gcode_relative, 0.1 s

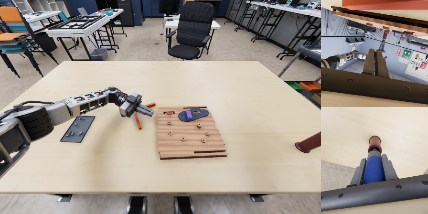R 328 -612 924, 0 0 -100, 50 -86 0, 31. L 453 46 845, -38 -90 -18, 92 -39 0, 4. Base. Head 0 47. Camera 120 0 1242, 68 0 -73, 0 -100 0

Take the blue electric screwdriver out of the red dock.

T1 G91 G1 X-0.3 Y-0.1 Z19.2 A0.0 B0.0 C0.0 S21.5
T2 G91 G1 X0.0 Y0.0 Z0.0 A0.0 B0.0 C0.0 S0.0
